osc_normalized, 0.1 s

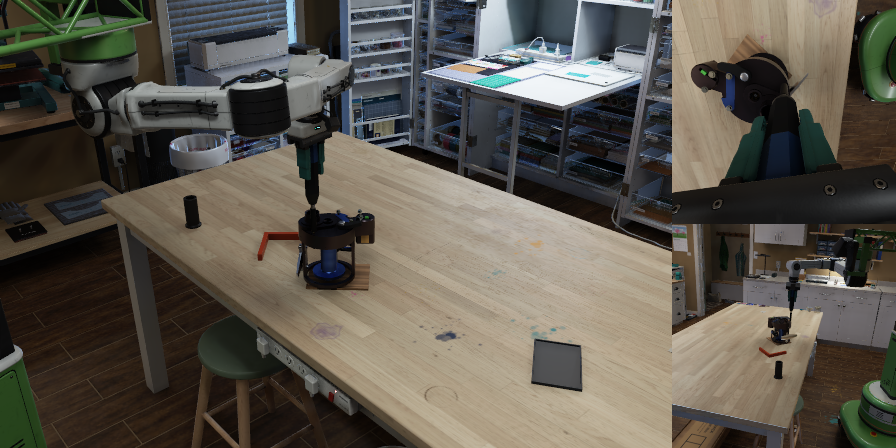R 655 -255 313, 0 0 -100, -99 17 0, 32. Base. Camera -538 -1094 896, 75 49 -44, 54 -84 -2

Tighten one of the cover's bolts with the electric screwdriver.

[0.000, -0.001, -0.004, 0.000, 0.000, 0.000, 1.00, 0.000, 0.000, 0.000]
